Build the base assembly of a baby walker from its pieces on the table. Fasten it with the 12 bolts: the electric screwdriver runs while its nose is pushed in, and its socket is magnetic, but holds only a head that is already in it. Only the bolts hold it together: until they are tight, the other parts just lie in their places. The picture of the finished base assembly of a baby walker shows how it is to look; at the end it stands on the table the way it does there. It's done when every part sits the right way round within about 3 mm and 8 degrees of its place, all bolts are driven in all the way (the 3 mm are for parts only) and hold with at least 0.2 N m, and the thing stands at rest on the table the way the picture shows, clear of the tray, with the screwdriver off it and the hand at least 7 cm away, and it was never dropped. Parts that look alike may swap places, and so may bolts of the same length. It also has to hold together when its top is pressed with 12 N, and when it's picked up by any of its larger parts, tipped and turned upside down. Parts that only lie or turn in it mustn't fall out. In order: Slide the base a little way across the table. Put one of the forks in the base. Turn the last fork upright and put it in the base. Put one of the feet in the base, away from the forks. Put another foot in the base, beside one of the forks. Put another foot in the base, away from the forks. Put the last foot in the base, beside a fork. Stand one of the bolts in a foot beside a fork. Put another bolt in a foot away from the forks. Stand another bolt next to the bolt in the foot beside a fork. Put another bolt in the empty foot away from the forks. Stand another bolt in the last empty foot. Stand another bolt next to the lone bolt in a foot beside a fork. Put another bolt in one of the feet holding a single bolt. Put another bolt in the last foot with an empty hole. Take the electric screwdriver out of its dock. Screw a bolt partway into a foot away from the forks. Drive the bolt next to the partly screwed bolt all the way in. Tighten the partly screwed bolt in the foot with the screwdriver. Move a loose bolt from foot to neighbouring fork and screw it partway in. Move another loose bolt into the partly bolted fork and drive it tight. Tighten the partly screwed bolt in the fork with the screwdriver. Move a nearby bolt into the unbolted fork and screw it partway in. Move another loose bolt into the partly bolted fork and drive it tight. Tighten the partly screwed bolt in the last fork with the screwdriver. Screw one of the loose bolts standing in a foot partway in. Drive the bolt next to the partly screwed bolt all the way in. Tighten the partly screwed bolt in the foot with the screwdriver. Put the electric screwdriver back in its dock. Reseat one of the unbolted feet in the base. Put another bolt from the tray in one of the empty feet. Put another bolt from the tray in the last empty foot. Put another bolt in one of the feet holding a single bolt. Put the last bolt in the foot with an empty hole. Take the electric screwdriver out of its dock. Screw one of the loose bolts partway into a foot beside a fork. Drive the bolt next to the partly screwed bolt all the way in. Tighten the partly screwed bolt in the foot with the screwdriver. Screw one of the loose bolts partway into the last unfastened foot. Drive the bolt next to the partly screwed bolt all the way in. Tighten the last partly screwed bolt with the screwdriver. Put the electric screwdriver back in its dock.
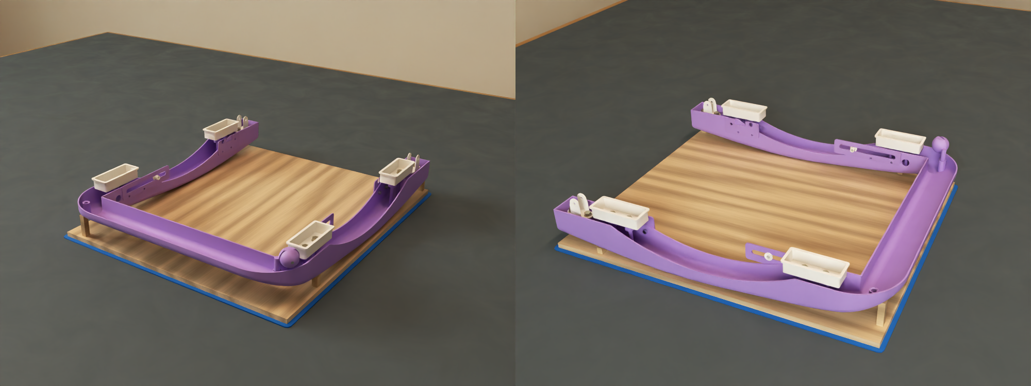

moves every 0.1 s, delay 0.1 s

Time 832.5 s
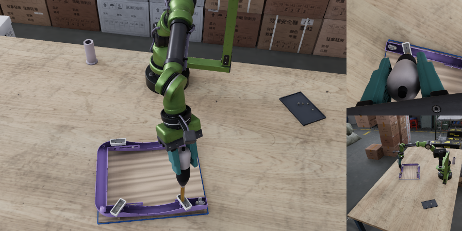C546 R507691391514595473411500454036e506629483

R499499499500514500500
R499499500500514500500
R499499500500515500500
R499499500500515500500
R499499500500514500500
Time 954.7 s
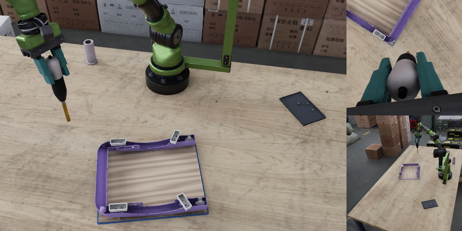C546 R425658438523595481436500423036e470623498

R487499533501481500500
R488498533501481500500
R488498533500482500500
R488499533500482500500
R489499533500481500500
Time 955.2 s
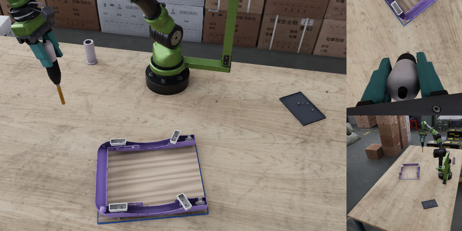C546 R419657456528596490466500406036e465622504

R490499534500481500500
R491499534500481500500
R491499535500481500500
R491499535500481500500
R492499535500481500500
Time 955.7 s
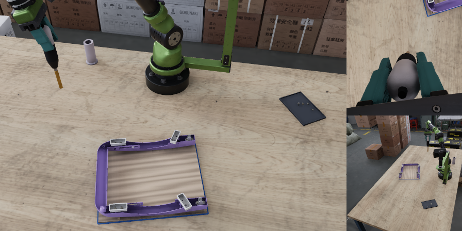C546 R413657475530596500501500400036e463620510

R493500535501481500500
R494500534500481501500
R494499534500481501500
R495499535500481500500
R496499535501481500500
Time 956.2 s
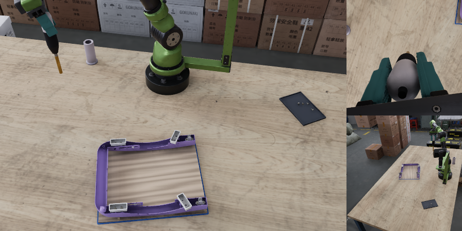C546 R410657494527596510536500407036e465617517

R497499535501481500500
R497499535500481500500
R498499535500482500500
R499499534500482500500
R499499535500481500500
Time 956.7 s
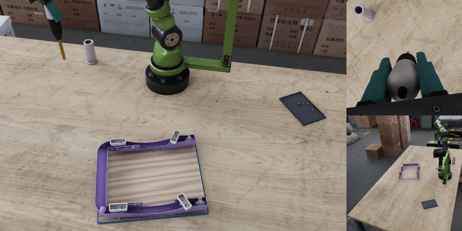C546 R409657513522596519566500425036e470614523

R499499535500481500500e514495506
R500499534501482500500
R501499534501482500500
R502499535500482500500
R504499535500481500500
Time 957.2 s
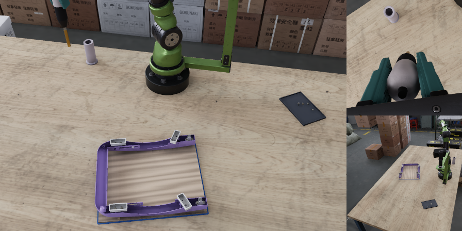C546 R409658532514596526588500453036e477612528

R505499535500481500500
R504499534500482500500
R505500533500482500500
R506502533500482500500
R507507532500482500500
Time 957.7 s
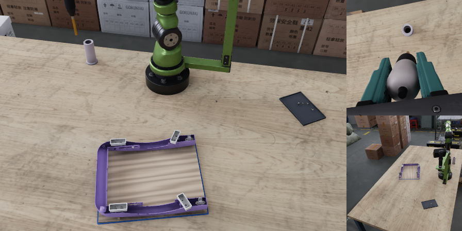C546 R412658551504596528599500486036e486610533

R507514531500482500500e518499512
R507521526500485500500
R506527519500488500500
R504530514500493500500
R502531506500497500500
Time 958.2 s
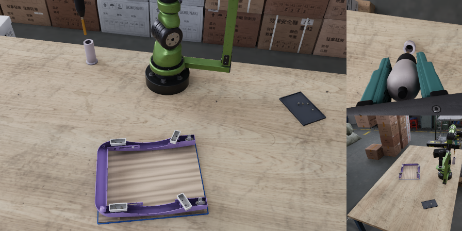C546 R415669565495596528599501514036e495610538

R501532501500499500500
R501532500
R501531500500500500500
R501529499
R500525499
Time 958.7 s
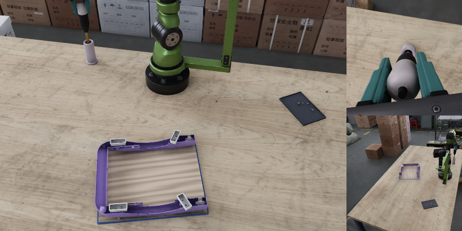C546 R416687566495596528599501515036e493610537

R500520500
R500513501
R500506500
hold
R500500499
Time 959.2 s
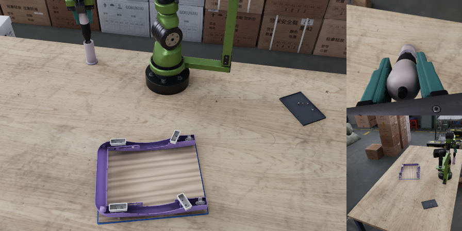C546 R416696566495596528599501515036e489610536

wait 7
R500499501
R500500501
R500502501
R500502501
R500501501
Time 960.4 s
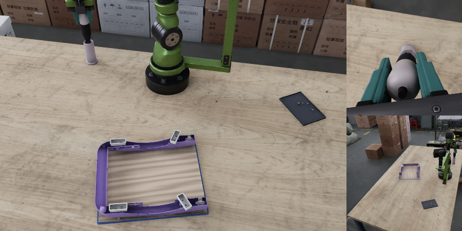C546 R416696566495596528599501515036e488610535

R500501500
R500502500
R500503500
R500504500
R500505500
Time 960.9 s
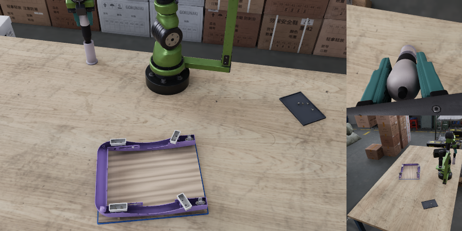C546 R416698566495596528599501515036e488610535

R500504500
R500503499
hold
R500500500
hold
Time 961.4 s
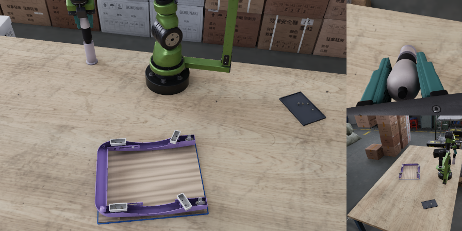C546 R416700566495596528599501515036e486610534

hold
hold
R500500500500500500526
hold
hold
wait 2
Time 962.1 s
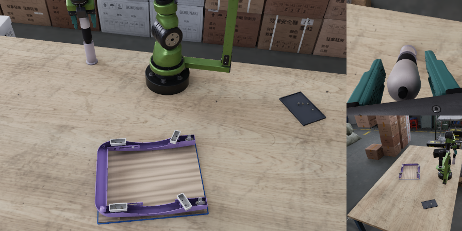C546 R416700566495596528599501515062e486610534

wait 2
R501501498
R501501494
R502502487
R503503482
R503504479
